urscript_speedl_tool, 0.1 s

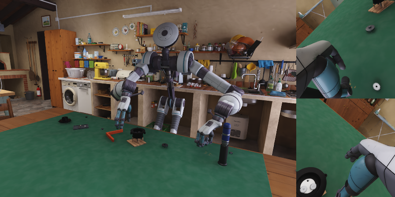R -143 386 1046, 0 100 0, -31 -1 -95, 116, tips 21 -10 153, 34 126 155, 9 126 155. L 347 487 946, 0 100 0, 86 0 51, 11, tips 24 -36 133, 26 -81 136, 8 -54 93. Base. Camera 531, 1 21 98, 100 -2 0

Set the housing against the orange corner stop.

speedl(in_tool([0.145, -0.105, 0.037, 0.00, 0.00, -0.06]), a=5) # right
rq_move(6) # right
set_thumb([0.000, 0.000, 0.000]) # right
set_index([0.000, 0.000, 0.000]) # right
set_middle([0.000, 0.000, 0.000]) # right
speedl(in_tool([0.000, 0.000, 0.000, 0.00, 0.00, 0.00]), a=5) # left
rq_move(231) # left
set_thumb([0.000, 0.000, 0.000]) # left
set_index([0.000, 0.000, 0.000]) # left
set_middle([0.000, 0.000, 0.000]) # left
set_base([0.000, 0.000, 0.00])
